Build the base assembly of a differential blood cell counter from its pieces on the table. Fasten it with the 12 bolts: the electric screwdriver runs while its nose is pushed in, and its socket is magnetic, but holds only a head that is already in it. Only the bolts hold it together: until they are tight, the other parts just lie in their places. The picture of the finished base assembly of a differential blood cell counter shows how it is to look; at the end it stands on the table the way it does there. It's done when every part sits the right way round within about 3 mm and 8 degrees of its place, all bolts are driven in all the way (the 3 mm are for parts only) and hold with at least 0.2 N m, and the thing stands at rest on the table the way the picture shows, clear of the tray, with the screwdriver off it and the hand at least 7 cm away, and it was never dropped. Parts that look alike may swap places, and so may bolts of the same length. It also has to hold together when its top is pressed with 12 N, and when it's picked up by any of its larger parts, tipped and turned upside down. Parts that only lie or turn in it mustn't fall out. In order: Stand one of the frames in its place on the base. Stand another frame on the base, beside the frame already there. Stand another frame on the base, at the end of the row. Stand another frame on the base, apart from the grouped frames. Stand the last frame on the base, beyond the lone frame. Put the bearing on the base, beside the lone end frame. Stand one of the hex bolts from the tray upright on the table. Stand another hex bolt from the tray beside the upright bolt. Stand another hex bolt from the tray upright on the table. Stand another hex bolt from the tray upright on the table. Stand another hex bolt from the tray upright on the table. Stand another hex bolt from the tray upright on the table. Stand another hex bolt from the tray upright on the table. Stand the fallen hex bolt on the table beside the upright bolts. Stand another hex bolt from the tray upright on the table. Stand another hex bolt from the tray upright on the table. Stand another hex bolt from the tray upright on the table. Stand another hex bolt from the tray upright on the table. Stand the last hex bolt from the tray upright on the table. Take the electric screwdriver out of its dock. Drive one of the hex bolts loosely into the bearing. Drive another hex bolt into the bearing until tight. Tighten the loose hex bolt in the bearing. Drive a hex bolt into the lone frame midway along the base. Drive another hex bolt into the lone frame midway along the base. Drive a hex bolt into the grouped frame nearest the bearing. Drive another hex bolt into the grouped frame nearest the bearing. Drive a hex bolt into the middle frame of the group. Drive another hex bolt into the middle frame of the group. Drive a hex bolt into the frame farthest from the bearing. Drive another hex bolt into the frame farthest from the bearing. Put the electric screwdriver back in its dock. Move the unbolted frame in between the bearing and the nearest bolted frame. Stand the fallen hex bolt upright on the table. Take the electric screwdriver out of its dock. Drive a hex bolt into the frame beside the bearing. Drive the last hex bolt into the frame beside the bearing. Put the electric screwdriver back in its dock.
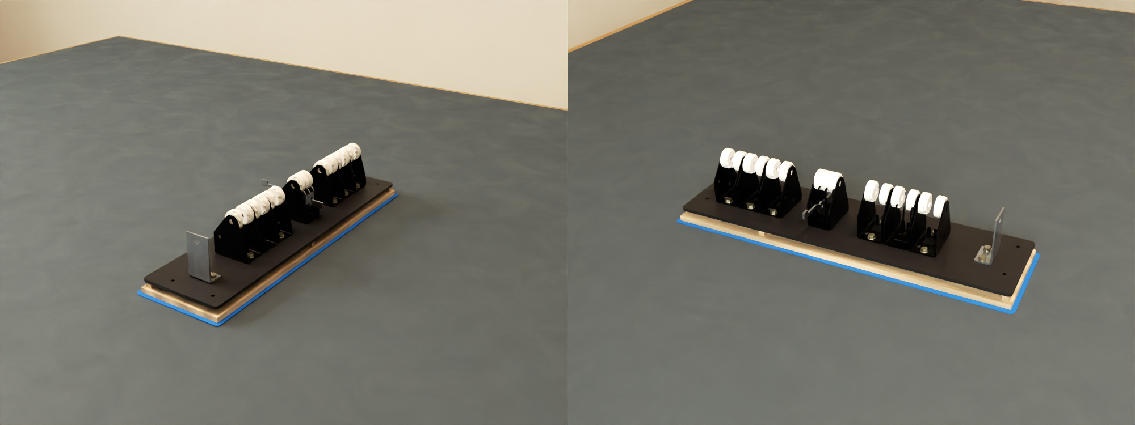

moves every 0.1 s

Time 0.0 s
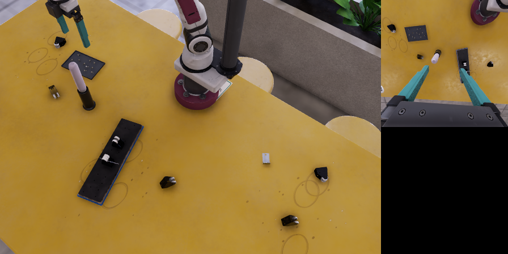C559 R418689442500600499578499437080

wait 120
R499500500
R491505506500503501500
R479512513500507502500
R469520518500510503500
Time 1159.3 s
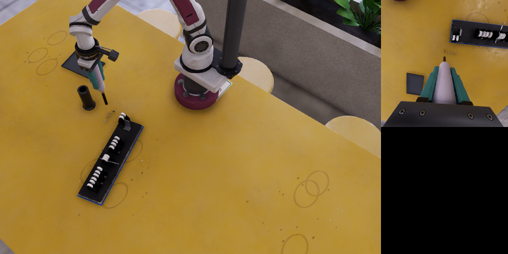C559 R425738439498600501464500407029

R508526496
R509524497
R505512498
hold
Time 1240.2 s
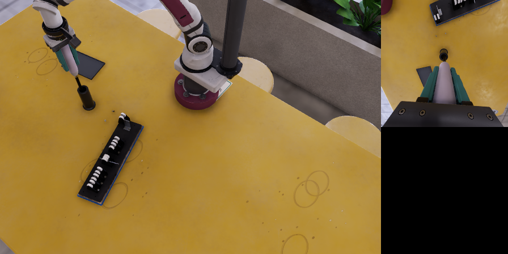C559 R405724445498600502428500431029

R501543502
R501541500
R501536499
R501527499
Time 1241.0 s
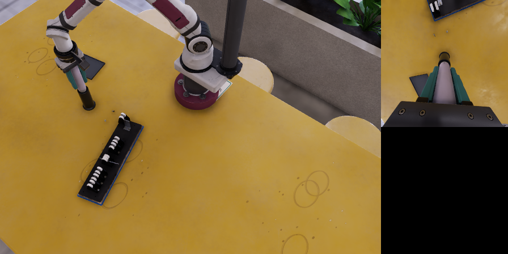C559 R406746445498600503428500431029

R499504499
R499503498
hold
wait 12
R499503499499500500519
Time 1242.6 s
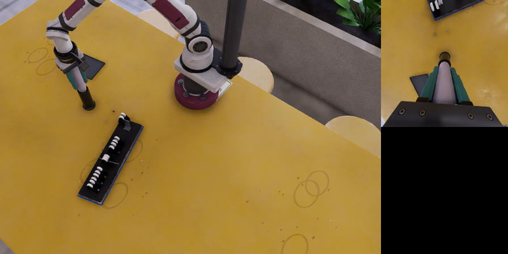C559 R406746445499600503428501431029

hold
hold
R499503499
hold
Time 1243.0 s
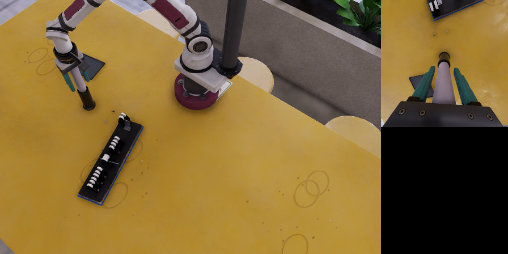C559 R405747445499600503428501431048

hold
R501494500
R501480500
R500464500
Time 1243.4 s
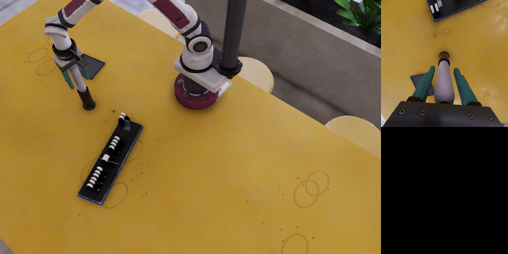C559 R405741445498600502428500431048

R499452500
R499447500
R500447500500499500500
R503454498500494500500
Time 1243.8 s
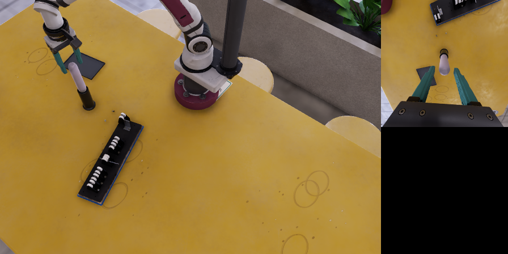C559 R405720445498600502429500430048

R506463493501486499500
R509474488501478498500
R512482485501473498500
R513489485500471498500
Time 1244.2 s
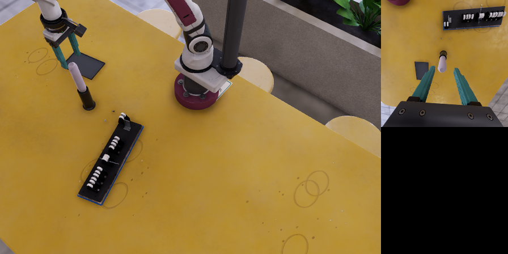C559 R409710440498600503454501411048

R513494486500470499500
R514498487500470499482
R515502487500470499500
R515507487499470498500
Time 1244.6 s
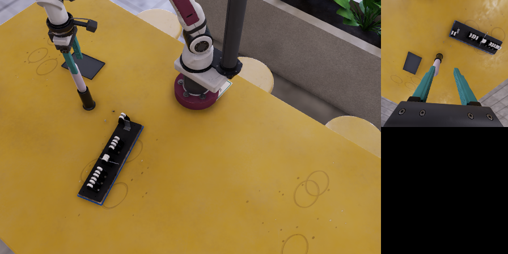C559 R415710434498600502496502400040

R516512487499470498500
R517517488500470499500
R519523489500470499500
R520530489499470499500
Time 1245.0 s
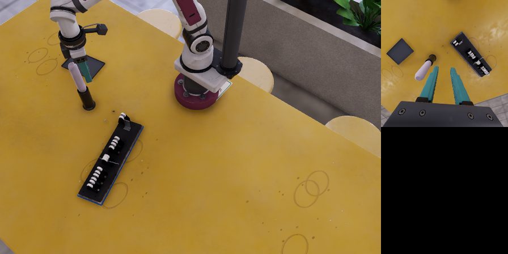C559 R422718429499600501538501408030

R521536489499470499500
R522540489499471500500
R523543491499471500500
R523545492499472499500
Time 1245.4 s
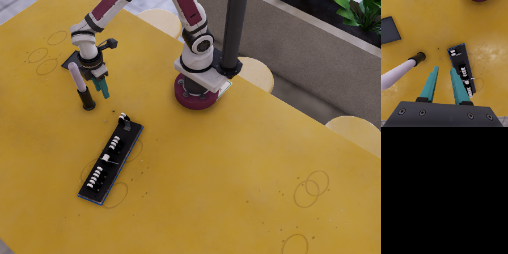C559 R431736425500600500573500431030

R522547494499473499500
R520547496499476500500
R518545497499479500500
R514536498499485500500
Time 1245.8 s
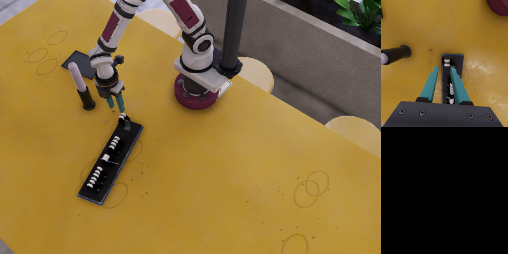C559 R439755424501600499591499459030

R508522499499491501500
R503510499
R501503500500499500500
hold
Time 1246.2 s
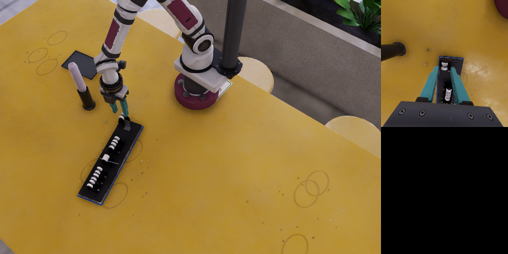C559 R441759423501600499593499464030

hold
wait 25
R500502500
R500508500
R500514501501500500500
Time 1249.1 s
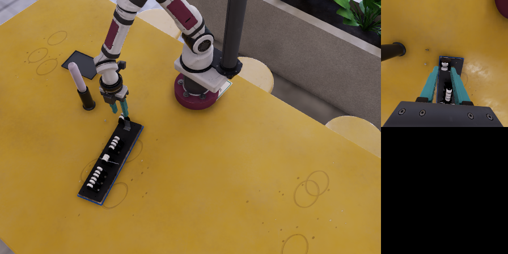C559 R441760423501600498593499464030

R500516501
R500513501
R500507500
R500502500
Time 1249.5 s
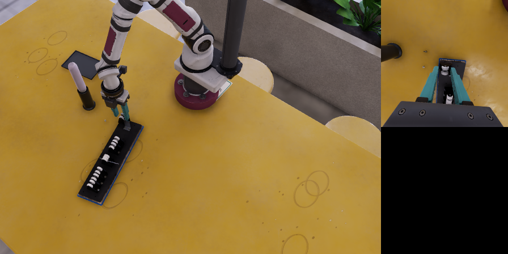C559 R441765424501600499593499464030

hold
R500500500500500500470
R500500500
hold
hold
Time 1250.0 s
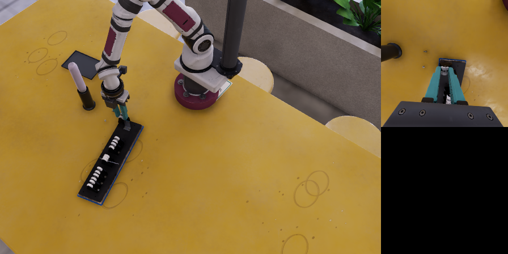C559 R441765424501600499593499464018

hold
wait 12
R500498500
R501492501
R501485502
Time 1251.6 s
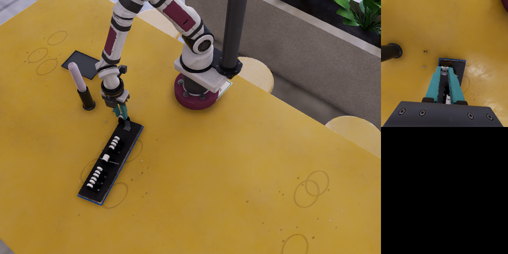C559 R441764424501600499593499464018

R501477502
R501472501
R500470494
R499474484
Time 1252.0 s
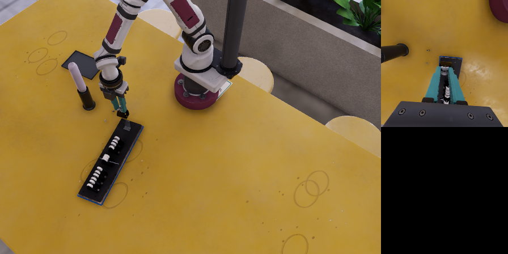C559 R441753424500600499593500464018

R497487470
R496501461
R499515465
R501524475499501500500
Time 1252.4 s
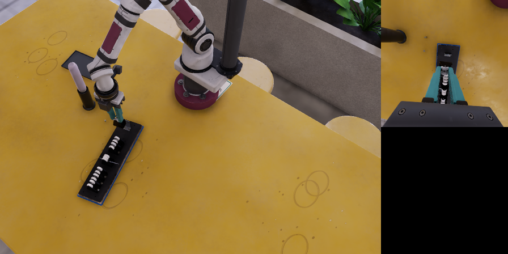C559 R440752411501600501593500464018

R501527486
R500524494
R500518499
R501511500
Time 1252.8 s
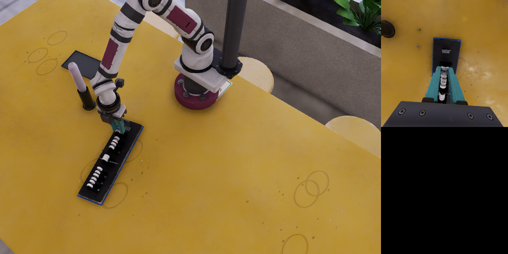C559 R440762407501600500593499463018

R501505501
R500501500
hold
hold
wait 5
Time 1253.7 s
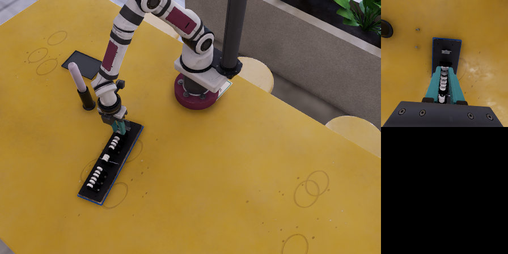C559 R441763407501600500593499463018

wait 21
R499502497
R499504494
R499505494
R500505496
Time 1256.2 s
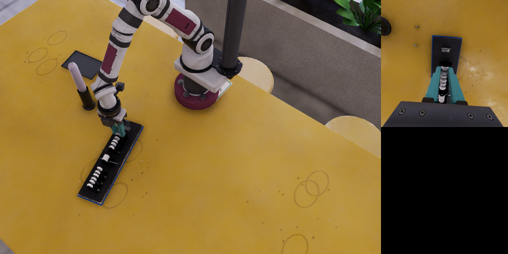C559 R440764406501600500593499463018

R500504499
R500503500
R499503500
R499504500
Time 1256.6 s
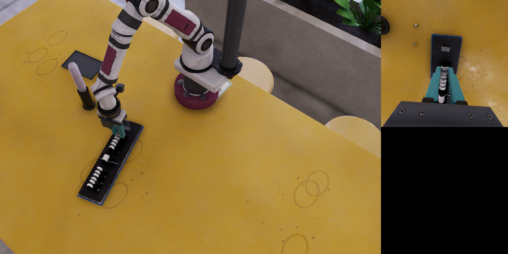C559 R440765405501600500593499463018

hold
hold
R501503500
R502503501
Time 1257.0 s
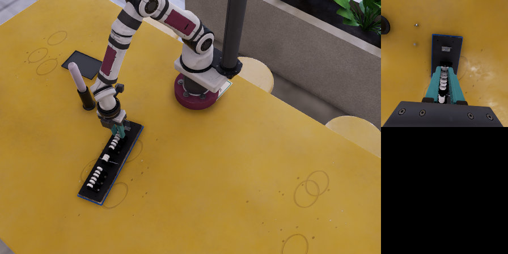C559 R440765405501600500593500463018

hold
R501502501
hold
R500502502
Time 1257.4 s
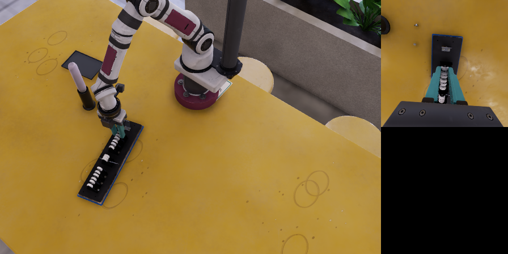C559 R440765405500600500593500463018

R499502501500500500500
hold
R500502500
R501502499
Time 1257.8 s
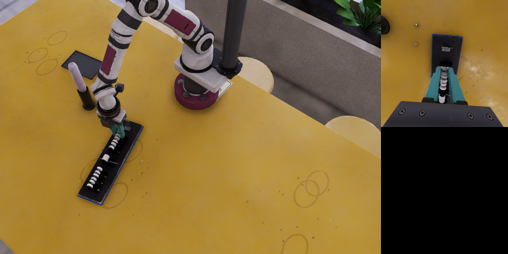C559 R440765405501600499593499463018

hold
R502502499
hold
R502502500
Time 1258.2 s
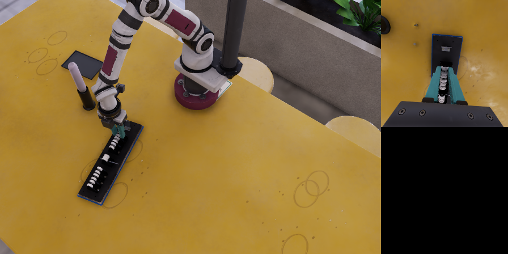C559 R440765405500600500593500463018

R502502502
hold
R500502502
R499503502
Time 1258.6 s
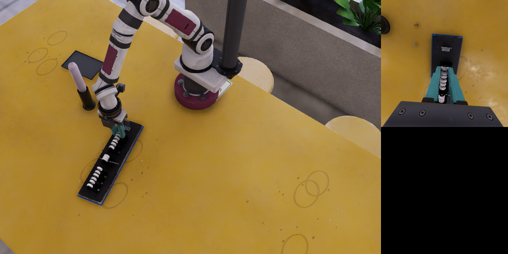C559 R440765405500600499593500463018

R500503501
hold
R501502500
hold
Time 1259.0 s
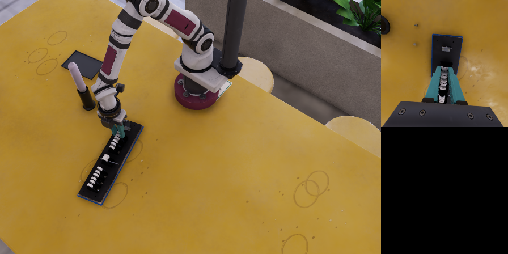C559 R440765405500600499593500463018

hold
hold
hold
hold
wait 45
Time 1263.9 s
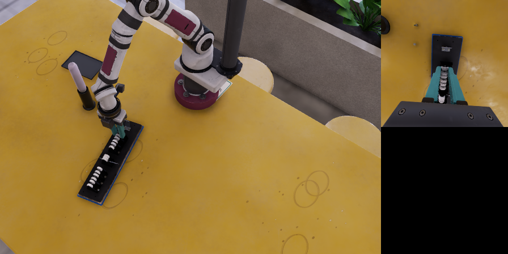C559 R440765405500600500593500463018

hold
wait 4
R500502500500500500514
R500502500500500500509
hold
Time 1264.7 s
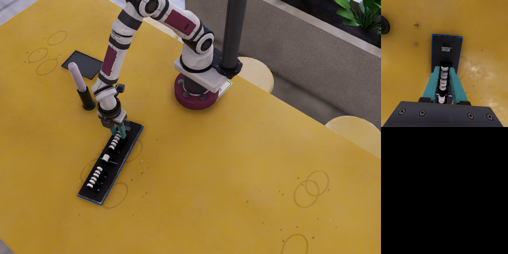C559 R440766405500600500593500463027

hold
hold
R500492501
R501480502500500500503
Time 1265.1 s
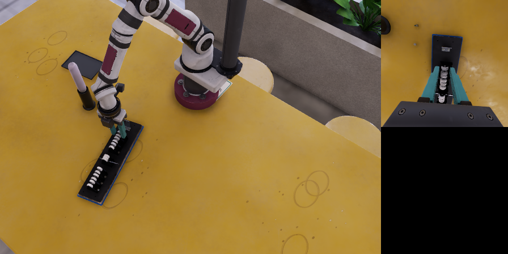C559 R440764405500600500593500463027

R501478501
R501485500
R500493500
R500497500
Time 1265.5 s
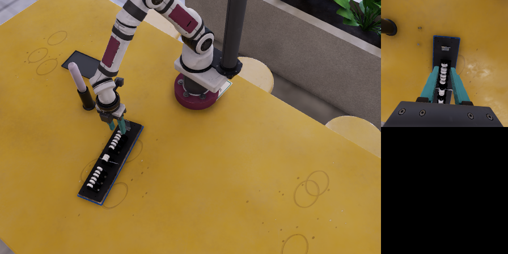C559 R440758406500600500593500463030

hold
hold
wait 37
R500503500499500498500
R499508500498500493500
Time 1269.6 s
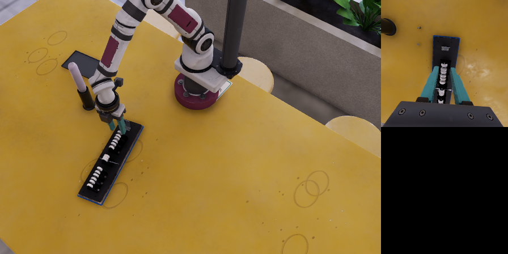C559 R440759406502600499593498463030

R499512500498500492500
R500513499499500495500
R501512499
R501510500
